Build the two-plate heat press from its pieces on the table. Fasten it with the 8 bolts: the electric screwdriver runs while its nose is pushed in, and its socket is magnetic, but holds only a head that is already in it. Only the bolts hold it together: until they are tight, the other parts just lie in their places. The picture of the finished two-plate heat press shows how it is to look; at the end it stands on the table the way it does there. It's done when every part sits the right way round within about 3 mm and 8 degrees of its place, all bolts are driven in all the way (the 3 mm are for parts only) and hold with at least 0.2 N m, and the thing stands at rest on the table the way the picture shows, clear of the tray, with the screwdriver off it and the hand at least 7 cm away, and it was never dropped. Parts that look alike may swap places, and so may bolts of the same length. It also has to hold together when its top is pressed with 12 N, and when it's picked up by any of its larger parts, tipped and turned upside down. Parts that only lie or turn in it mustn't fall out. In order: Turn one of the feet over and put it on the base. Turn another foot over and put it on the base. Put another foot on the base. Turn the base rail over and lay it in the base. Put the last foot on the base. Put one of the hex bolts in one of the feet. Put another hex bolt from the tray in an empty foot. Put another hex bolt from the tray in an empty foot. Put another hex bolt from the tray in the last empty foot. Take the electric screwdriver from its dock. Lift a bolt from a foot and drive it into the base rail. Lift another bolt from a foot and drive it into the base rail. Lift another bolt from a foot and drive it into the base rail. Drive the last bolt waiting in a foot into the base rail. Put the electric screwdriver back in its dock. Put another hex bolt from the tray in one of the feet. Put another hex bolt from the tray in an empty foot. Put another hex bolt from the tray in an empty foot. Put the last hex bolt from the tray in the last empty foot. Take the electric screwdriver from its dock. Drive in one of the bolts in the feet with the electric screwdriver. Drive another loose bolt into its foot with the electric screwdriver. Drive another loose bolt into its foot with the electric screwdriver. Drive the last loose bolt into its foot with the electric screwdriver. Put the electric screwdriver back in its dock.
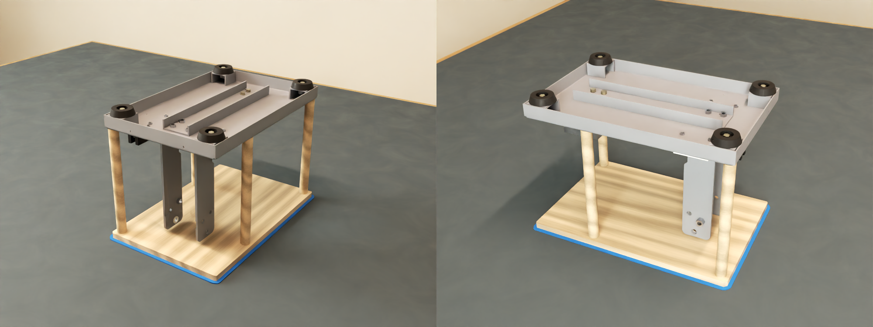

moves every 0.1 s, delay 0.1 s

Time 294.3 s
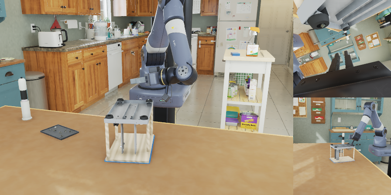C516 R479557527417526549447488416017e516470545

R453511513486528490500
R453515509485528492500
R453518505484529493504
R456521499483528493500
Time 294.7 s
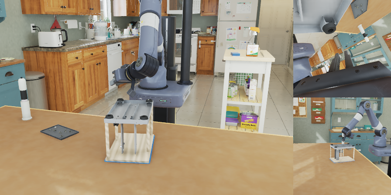C516 R459562532448549570416483449017e496470546

R457523495482529494506
R458524491482529496500
R457525489482529497500
R458525487483528498500
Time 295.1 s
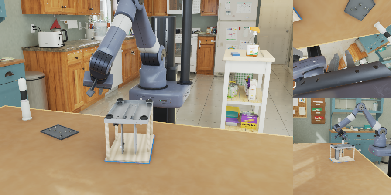C516 R438574529488573568401483501024e476477546

R458526486483528498503
R461528486483526500500
R462531486483525501500
R466535486485524501500
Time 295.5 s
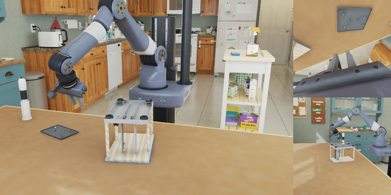C516 R422585523511586550409489539027e458487548

R470539488486523501500
R479538491488519502500
R488534493491514502500
R495527496494510502500
